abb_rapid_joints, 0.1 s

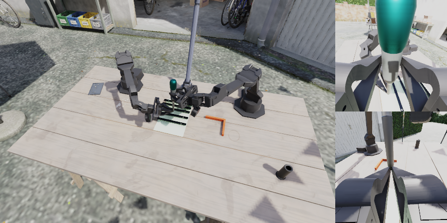R joints 34 33 77 80 68 75, 415 -4 954, -27 92 -27, 96 28 -1, 2. L joints 34 30 55 74 77 99, 412 5 1091, -32 -91 -25, -94 33 0, 29. Camera 1066 196 1683, -64 -22 -73, -29 96 -3
T_ROB_R: MoveAbsJ [34.1,32.7,76.7,80.4,68.4,75.3], vmax, fine, tool0;
T_ROB_R: g_MoveTo 1.7;
T_ROB_L: MoveAbsJ [33.8,30.4,54.9,74.1,77.2,98.5], vmax, fine, tool0;
T_ROB_L: g_MoveTo 29.0;

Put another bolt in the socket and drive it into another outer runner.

T_ROB_R: MoveAbsJ [33.9,33.9,74.3,79.3,70.8,76.2], vmax, fine, tool0;
T_ROB_R: g_MoveTo 0.0;
T_ROB_L: MoveAbsJ [33.6,32.0,52.0,74.2,79.7,98.9], vmax, fine, tool0;
T_ROB_L: g_MoveTo 19.0;
